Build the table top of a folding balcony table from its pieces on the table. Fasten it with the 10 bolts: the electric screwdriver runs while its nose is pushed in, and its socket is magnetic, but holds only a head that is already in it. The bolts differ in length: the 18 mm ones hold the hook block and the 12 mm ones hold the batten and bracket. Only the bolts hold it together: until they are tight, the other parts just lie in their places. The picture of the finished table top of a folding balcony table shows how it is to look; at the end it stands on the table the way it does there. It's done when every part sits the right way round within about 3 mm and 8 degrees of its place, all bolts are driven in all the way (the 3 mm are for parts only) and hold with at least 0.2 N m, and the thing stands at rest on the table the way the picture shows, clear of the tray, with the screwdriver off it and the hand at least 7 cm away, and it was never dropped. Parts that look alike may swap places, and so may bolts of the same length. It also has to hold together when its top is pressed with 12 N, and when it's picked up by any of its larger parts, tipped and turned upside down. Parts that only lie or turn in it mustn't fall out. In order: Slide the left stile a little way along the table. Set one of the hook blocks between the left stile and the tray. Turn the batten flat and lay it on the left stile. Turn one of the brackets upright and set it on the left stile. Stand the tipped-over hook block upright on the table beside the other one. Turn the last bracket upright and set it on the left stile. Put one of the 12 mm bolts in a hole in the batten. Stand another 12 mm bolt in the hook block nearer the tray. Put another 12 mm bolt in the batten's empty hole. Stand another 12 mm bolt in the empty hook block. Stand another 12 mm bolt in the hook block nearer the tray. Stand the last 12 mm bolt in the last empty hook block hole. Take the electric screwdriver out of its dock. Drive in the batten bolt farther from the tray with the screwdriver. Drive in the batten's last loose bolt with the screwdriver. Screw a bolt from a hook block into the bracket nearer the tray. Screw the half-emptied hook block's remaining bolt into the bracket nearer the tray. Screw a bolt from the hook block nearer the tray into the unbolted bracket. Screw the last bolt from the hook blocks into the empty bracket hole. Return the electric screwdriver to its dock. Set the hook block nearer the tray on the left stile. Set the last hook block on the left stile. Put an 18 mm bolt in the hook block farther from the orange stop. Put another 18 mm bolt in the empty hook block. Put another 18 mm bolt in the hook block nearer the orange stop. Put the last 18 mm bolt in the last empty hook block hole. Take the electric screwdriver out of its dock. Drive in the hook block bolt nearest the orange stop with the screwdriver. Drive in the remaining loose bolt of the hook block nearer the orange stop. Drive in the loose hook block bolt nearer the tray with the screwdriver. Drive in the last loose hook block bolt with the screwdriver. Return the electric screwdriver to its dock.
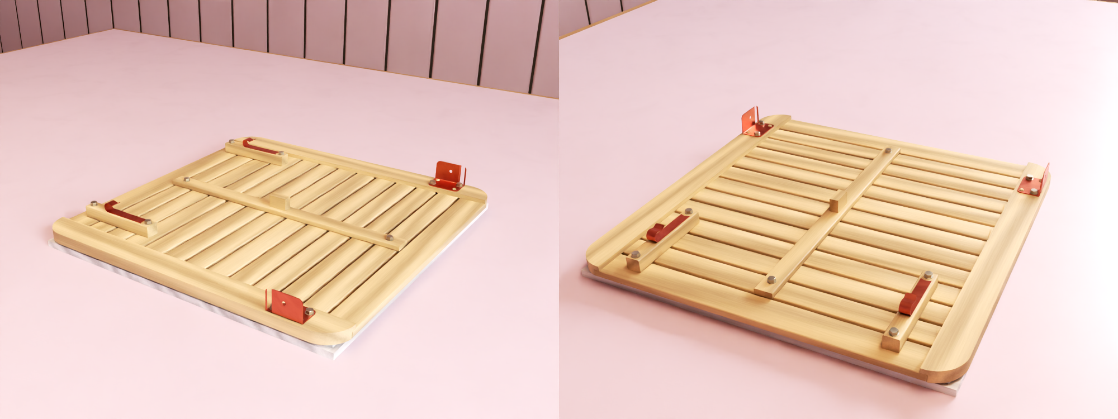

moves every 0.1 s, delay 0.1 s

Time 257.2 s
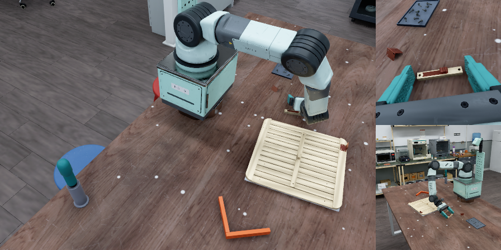C546 R621718499513550586599499485089e579616432

R499480501499500501500
R496474504493501506500
R492473509486503512491
R489479511480505517500
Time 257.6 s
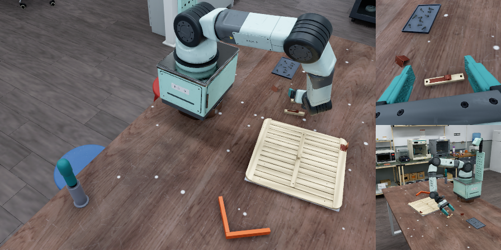C546 R619709500511557582598505483089e579607434

R487486512478506519483
R486491513476506519500
R485494514475507518493
R485495514474508517500
